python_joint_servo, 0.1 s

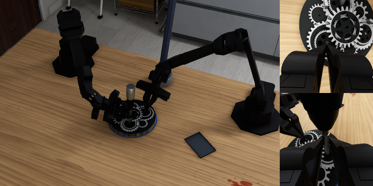R joints 42 30 91 68 55 78, 346 -4 86, -26 78 -57, 96 27 -8, 11. L joints 76 22 99 -25 47 -90, 241 24 43, 37 -16 -92, -4 -99 16, 0. Camera 1323 502 1231, -66 -31 -68, -41 91 -1
right.servo_j([0.734, 0.526, 1.594, 1.180, 0.959, 1.367])
right.gripper.move(0.011)
left.servo_j([1.318, 0.387, 1.721, -0.444, 0.818, -1.566])
left.gripper.move(0.000)

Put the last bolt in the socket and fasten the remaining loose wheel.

right.servo_j([0.714, 0.612, 1.437, 1.086, 1.153, 1.354])
right.gripper.move(0.001)
